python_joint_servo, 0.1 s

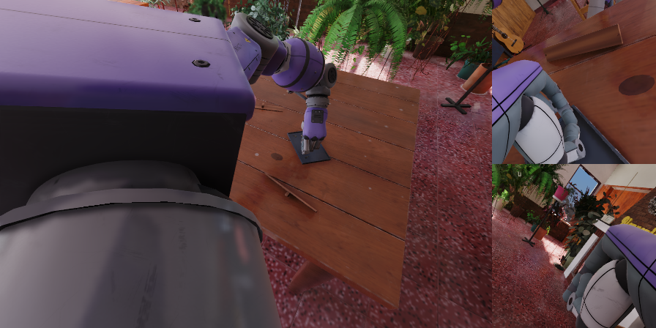R joints 45 49 -29 116 34 -30 17, 553 -150 76, 47 27 -84, 73 42 54, 0, tips 21 44 80, 17 47 124, 6 44 75, -10 40 66. L joints 111 69 -110 56 138 -90 -133, 399 466 16, -3 -8 -100, 32 94 -8, 0, tips 18 -40 105, 19 -54 107, 7 -45 62, -10 -43 56. Torso joints 358. Base. Head 78 50. Camera 123 75 473, 13 63 -77, 98 -21 0
right.servo_j([0.787, 0.864, -0.502, 2.025, 0.593, -0.516, 0.301])
right.gripper.move(0.000)
right.move_thumb(0.021, 0.044, 0.080)
right.move_index(0.017, 0.047, 0.124)
right.move_middle(0.006, 0.044, 0.075)
right.move_ring(-0.010, 0.040, 0.066)
left.servo_j([1.934, 1.210, -1.925, 0.977, 2.406, -1.576, -2.326])
left.gripper.move(0.000)
left.move_thumb(0.018, -0.040, 0.105)
left.move_index(0.019, -0.054, 0.107)
left.move_middle(0.007, -0.045, 0.062)
left.move_ring(-0.010, -0.043, 0.056)
torso.move(0.358)
base.move(0.000, 0.000, 0.000)
head.move(1.362, 0.873)

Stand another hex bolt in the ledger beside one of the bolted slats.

right.move_thumb(0.021, 0.045, 0.081)
right.move_index(0.017, 0.048, 0.125)
left.servo_j([1.941, 1.214, -1.922, 0.983, 2.401, -1.580, -2.319])
left.move_thumb(0.018, -0.043, 0.103)
left.move_index(0.019, -0.051, 0.105)
left.move_middle(0.007, -0.044, 0.063)
